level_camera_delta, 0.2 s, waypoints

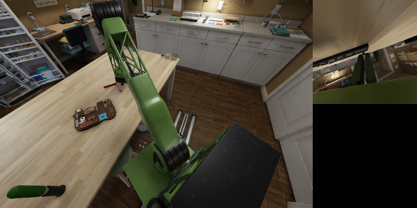R -323 688 961, -9 48 87, -99 -11 -4, 6. Base. Camera 710, 0 78 63, 100 0 0

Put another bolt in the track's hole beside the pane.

R492474486495503500494 B500500500
